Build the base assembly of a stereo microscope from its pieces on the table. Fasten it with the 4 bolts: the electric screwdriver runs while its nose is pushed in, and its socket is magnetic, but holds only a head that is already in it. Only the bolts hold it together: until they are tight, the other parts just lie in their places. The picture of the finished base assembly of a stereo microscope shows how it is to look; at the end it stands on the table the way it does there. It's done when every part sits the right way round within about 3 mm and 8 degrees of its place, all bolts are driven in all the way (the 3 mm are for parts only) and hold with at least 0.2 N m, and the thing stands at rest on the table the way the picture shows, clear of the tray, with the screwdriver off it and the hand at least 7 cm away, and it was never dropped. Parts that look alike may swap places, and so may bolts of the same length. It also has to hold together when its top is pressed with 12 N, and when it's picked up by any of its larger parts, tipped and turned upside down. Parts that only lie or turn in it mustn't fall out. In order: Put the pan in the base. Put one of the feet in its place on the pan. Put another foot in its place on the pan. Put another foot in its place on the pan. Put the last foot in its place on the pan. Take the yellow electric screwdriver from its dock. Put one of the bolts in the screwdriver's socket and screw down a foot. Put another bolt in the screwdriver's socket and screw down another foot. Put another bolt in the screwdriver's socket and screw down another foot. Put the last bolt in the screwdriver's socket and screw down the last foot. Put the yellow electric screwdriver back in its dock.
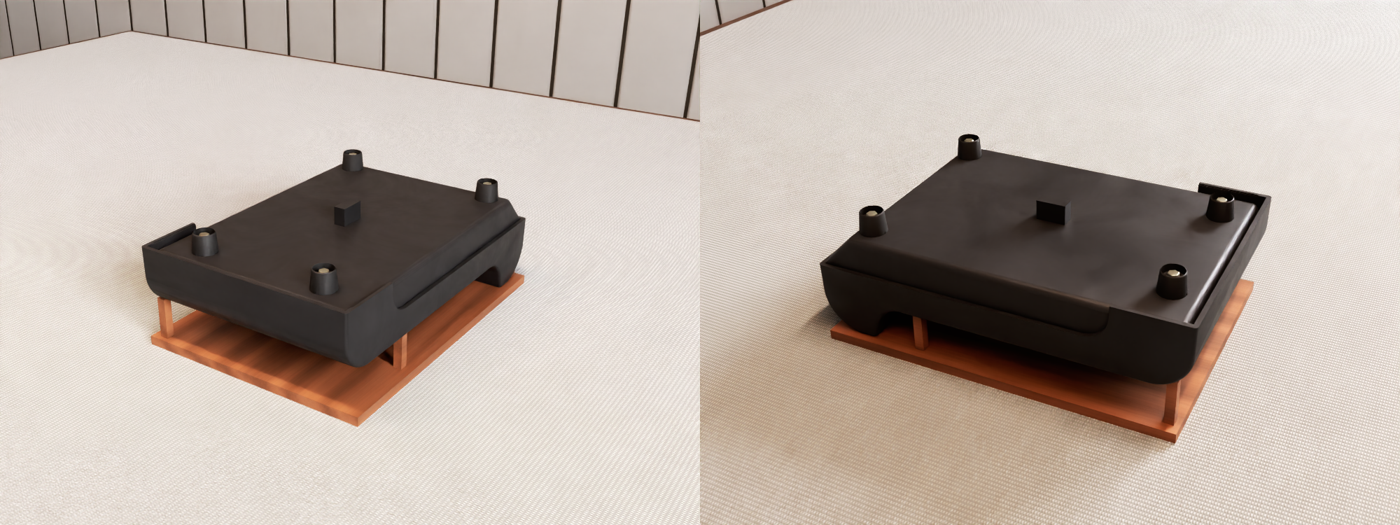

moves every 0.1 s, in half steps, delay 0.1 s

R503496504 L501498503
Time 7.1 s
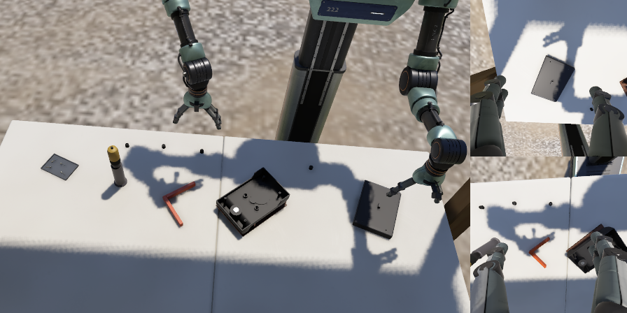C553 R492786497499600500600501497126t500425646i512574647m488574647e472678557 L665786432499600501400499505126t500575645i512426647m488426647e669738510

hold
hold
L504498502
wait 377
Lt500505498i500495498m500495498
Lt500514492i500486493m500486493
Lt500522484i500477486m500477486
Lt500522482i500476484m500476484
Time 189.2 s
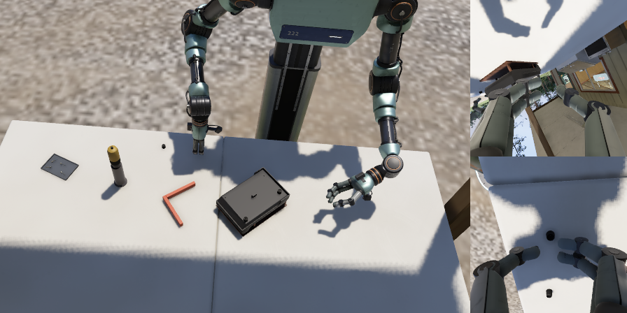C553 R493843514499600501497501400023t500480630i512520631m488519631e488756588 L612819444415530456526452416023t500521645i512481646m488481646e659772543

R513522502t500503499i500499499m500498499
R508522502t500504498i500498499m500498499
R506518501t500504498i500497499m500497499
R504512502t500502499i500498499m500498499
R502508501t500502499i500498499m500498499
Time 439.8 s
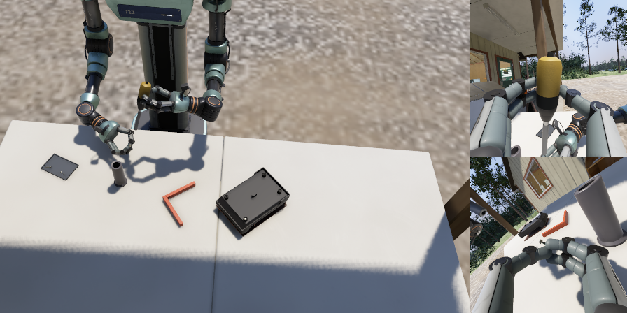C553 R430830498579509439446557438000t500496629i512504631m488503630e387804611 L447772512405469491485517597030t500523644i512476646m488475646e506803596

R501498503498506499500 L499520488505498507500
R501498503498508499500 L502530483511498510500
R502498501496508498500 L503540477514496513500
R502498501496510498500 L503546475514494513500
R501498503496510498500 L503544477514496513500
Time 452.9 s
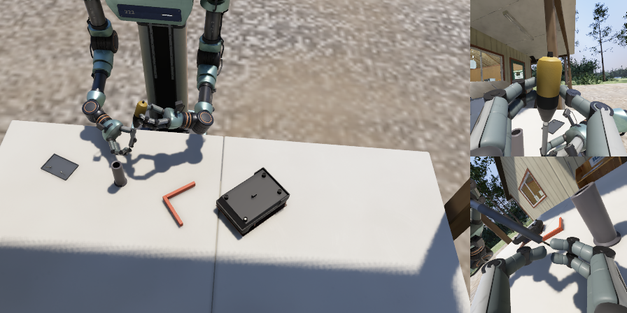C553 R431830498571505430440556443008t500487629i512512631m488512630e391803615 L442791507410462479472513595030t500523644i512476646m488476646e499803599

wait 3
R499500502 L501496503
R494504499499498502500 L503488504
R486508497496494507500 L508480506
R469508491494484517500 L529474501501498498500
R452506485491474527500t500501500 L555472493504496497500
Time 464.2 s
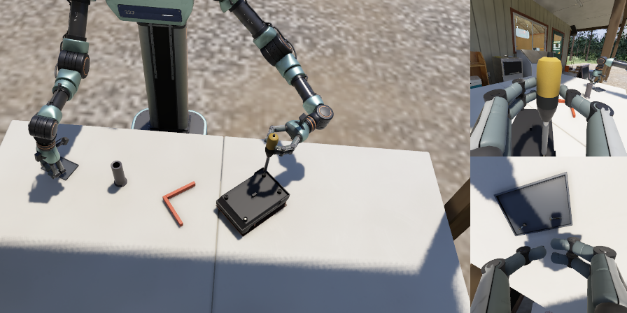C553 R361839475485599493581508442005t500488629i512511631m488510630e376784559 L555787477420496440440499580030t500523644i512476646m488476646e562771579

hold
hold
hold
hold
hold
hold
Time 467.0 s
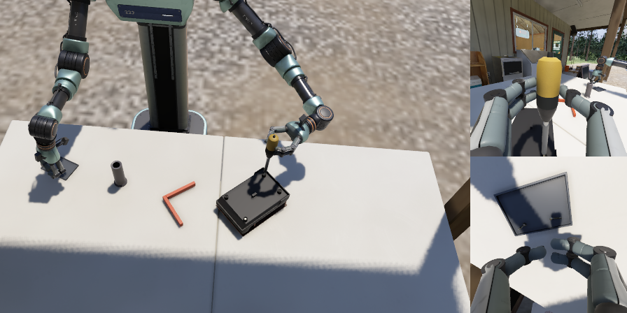C553 R361839475485599493581508442005t500488629i512511631m488510630e376784559 L555788477420496440440499580030t500523644i512476646m488476646e562771578

hold
hold
hold
hold
hold
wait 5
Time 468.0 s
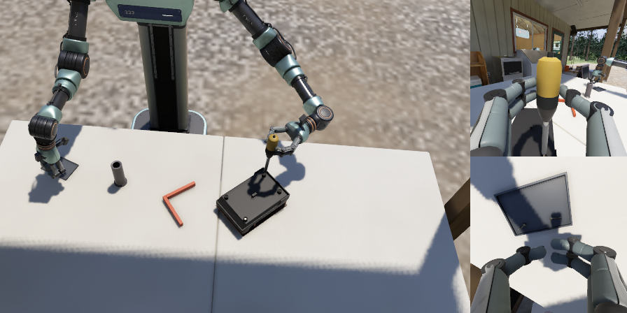C553 R361839475485599493581508442005t500488629i512511631m488510630e376784559 L555788477420496440440499580030t500523644i512476646m488476646e562771578

hold
hold
hold
hold
hold
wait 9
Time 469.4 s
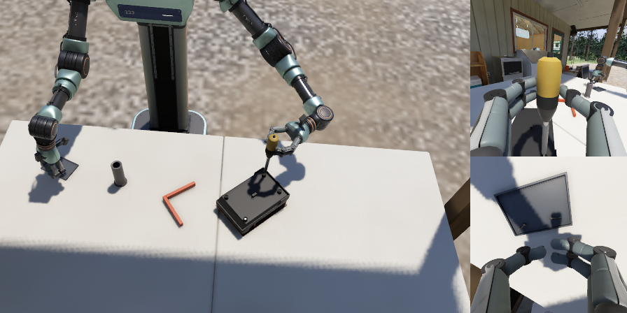C553 R361839475485599493581508442005t500488629i512511631m488510630e376784559 L555788477420496440440499580030t500523644i512476646m488476646e562771578

hold
hold
hold
hold
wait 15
L497496505
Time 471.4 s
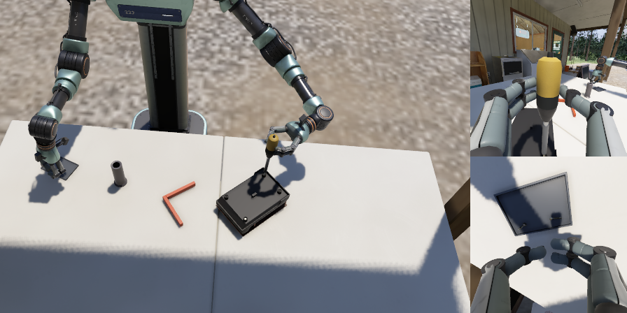C553 R361839475485599493581508442005t500488629i512511631m488510630e376784559 L555788477420496440440499580030t500523644i512476646m488476646e562771578

L497498505
L497500505
L496500503
L496500503
L496498503
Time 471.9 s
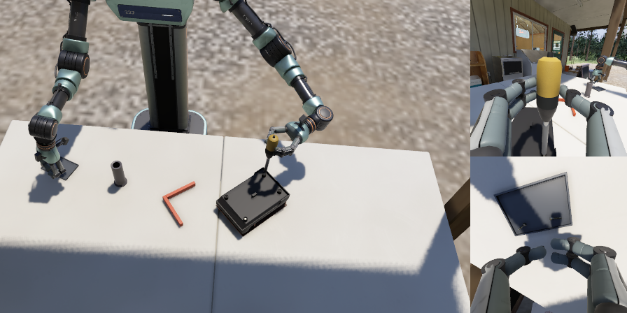C553 R361839475485599493581508442005t500488629i512511631m488510630e376784559 L555789477420496440440499580030t500523644i512476646m488476646e561772579

L496498503
L497498501
L498498504
L498498504
hold
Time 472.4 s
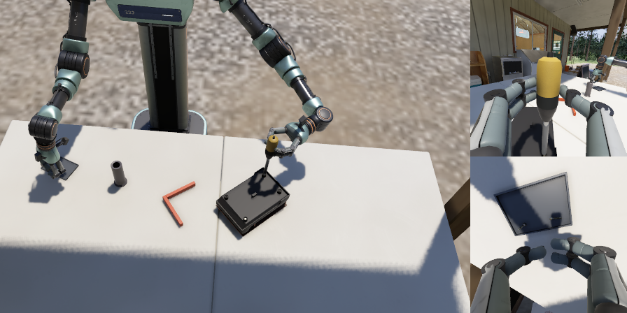C553 R361839475485599493581508442005t500488629i512511631m488510630e376784559 L555790477420496440440499580030t500523644i512476646m488476646e561772578

hold
L498496504
hold
L499498502
L499498502
L496498503
L496498503
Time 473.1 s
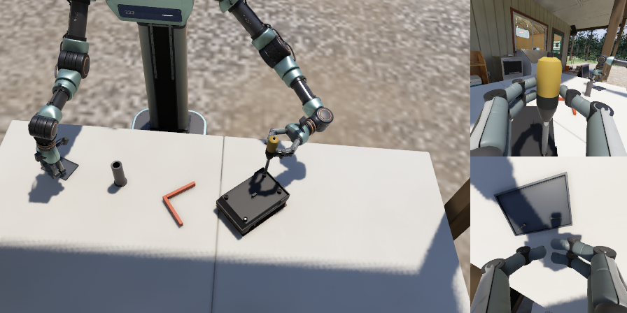C553 R361839475485599493581508442005t500488629i512511631m488510630e376784559 L556790477420495440440499580030t500523644i512476646m488476646e561772577

L498500504
hold
L498500504
L498502504
L496496503
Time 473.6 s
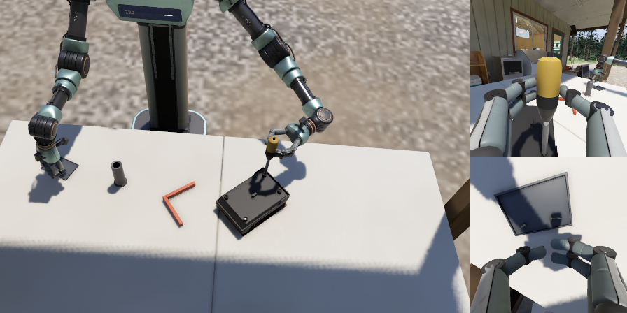C553 R361838475485599493581508442005t500488629i512511631m488510630e376784559 L556791477420495440440499580030t500523644i512476646m488476646e560772576

hold
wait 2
L498496504
hold
hold
L498494504
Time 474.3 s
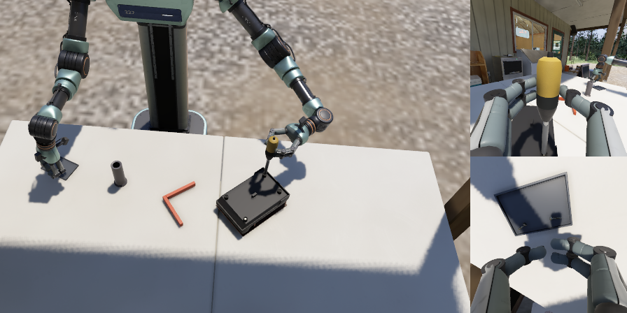C553 R361838475485599493581508442005t500488629i512511631m488510630e376784559 L556791477420496440440499580030t500523644i512476646m488476646e560772577

L496490503
L496488503
hold
hold
hold
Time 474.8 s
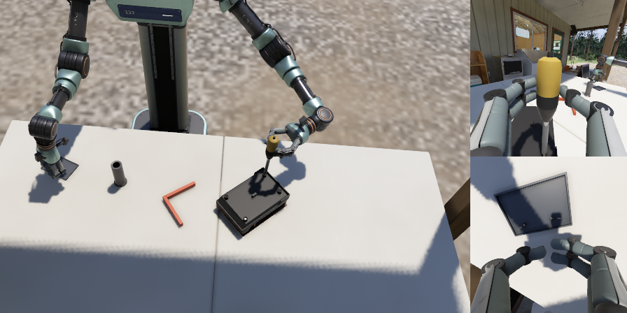C553 R361839475485599493581508442005t500488629i512511631m488510630e376784559 L556790477420496440440499580030t500523644i512476646m488476646e561772578

hold
hold
hold
hold
hold
hold
hold
Lm500521492
hold
hold
hold
Lm500520493
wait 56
L496498503
L496500503
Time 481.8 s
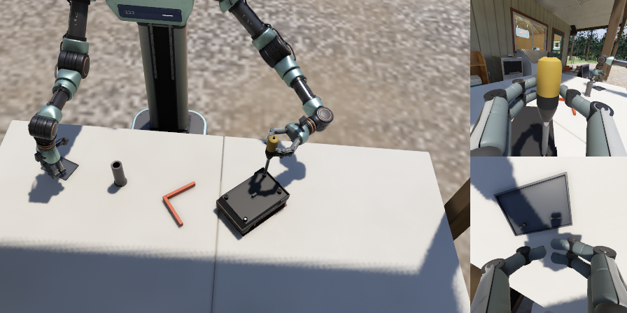C553 R361839475485599493581508442005t500488629i512511631m488510630e376784559 L556790477420496440440499580030t500523644i512476646m488476646e561772577

L496500503
L496498503
L496500503
L496500503
L498500504
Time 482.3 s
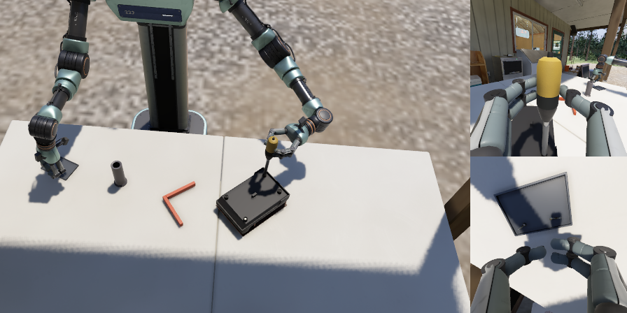C553 R361839475485599493581508442005t500488629i512511631m488510630e376784559 L555791477420495440440499580030t500523644i512476646m488476646e560772577

L498500504
hold
L496496503
hold
L498496504
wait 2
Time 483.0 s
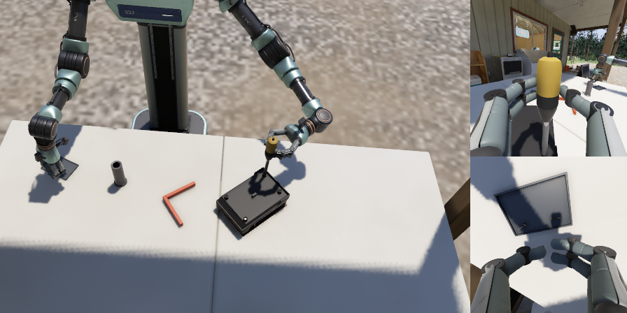C553 R361839475485599493581508442005t500488629i512511631m488510630e376784559 L555791477420496440440499580030t500523644i512476646m488476646e560772577

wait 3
L498500504
L498502504
L496504503
L496506503
hold
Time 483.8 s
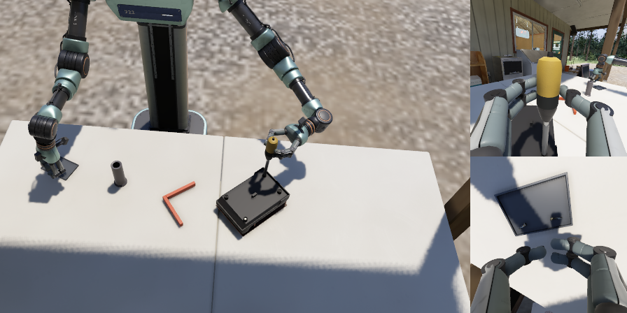C553 R361839475485599493581508442005t500488629i512511631m488510630e376784559 L555792477420495440440500580030t500523644i512476646m488476646e560772576

L498506504
L498506504
L498506504
hold
L497506501
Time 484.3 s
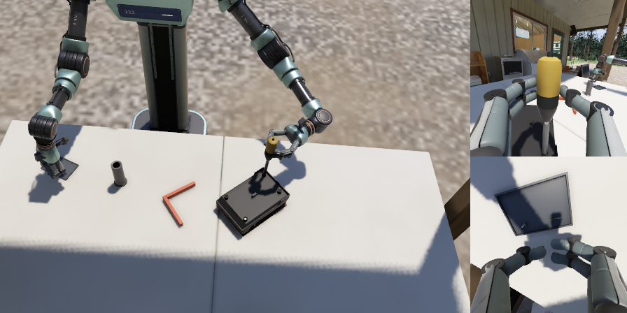C553 R361838475485599493581508442005t500488629i512511631m488510630e376784559 L555792477420495440440500580030t500523644i512476646m488476646e560772576

L497508501
hold
hold
hold
L498506504
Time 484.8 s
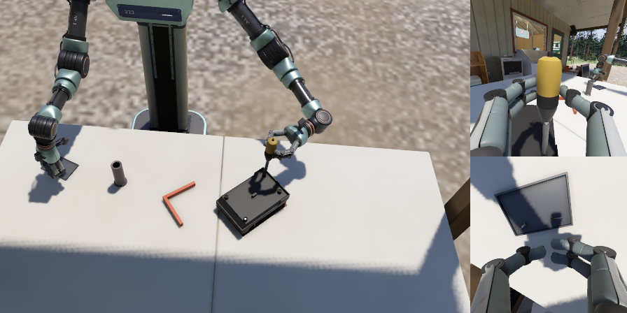C553 R361838475485599493581508442005t500488629i512511631m488510630e376784559 L555793477420495440440500580030t500523644i512476646m488476646e559772575

hold
L498508504
hold
hold
hold
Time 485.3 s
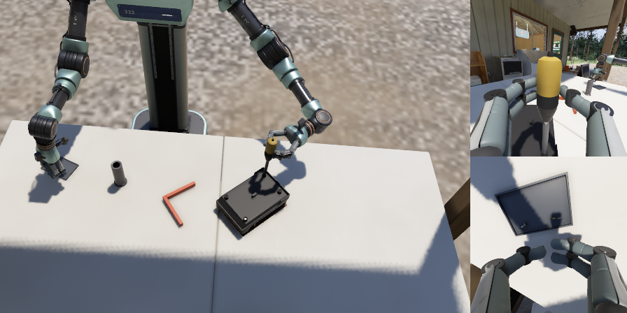C553 R361838475485599493581508442005t500488629i512511631m488510630e376784559 L555793477420495440440500580030t500523644i512476646m488476646e559772575

hold
hold
hold
hold
hold
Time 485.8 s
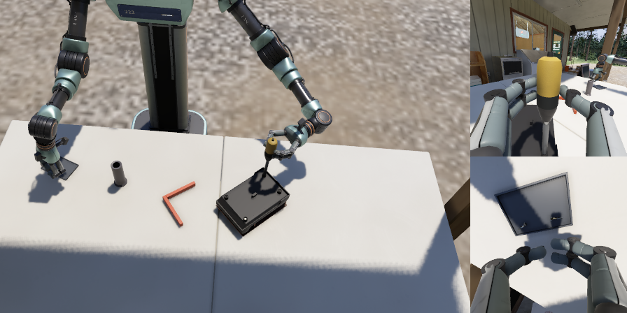C553 R361838475485599493581508442005t500488629i512511631m488510630e376784559 L555793477420495440440500580030t500523644i512476646m488476646e559772575

hold
hold
L498508504
hold
hold
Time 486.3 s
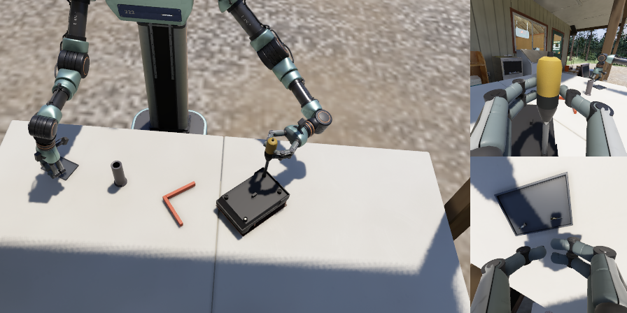C553 R361838475485599493581508442005t500488629i512511631m488510630e376784559 L555793477420495440440500580030t500523644i512476646m488476646e559772575

hold
hold
hold
L499508502
hold
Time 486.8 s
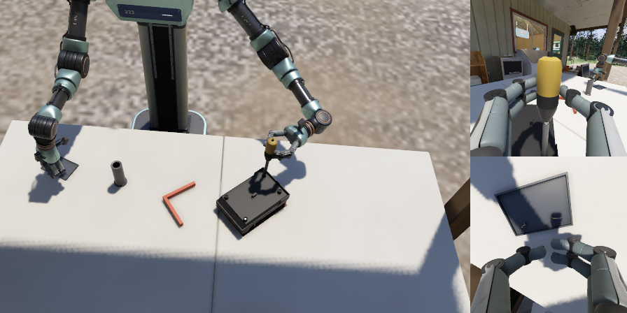C553 R361838475485599493581508442005t500488629i512511631m488510630e376784559 L555793477420495440440500580030t500523645i512476646m488476646e559772575

hold
hold
L498508504
hold
hold
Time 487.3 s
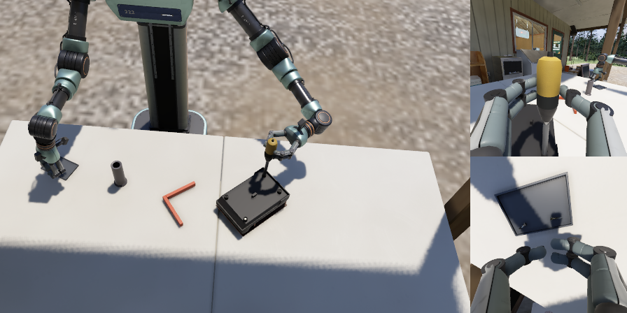C553 R361838475485599493581508442005t500488629i512511631m488510630e376784559 L555794477420495440440500580030t500523645i512476646m488476646e559772574

hold
hold
L500508504
hold
L498508504
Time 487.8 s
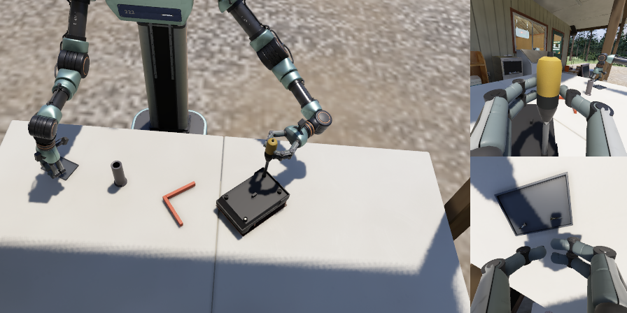C553 R361838475485599493581508442005t500488629i512511631m488510630e376784559 L555794477420495440440500580030t500523645i512476646m488476646e559772574

hold
hold
hold
hold
hold
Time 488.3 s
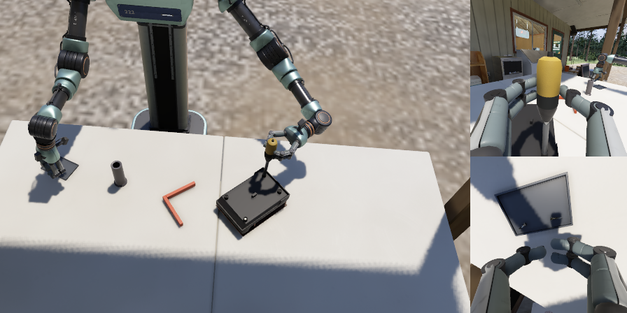C553 R361838475485599493581508442005t500488629i512511631m488510630e376784559 L555794477420495440440500580030t500523645i512476646m488476646e559772574

L498508504
hold
hold
hold
L498508504
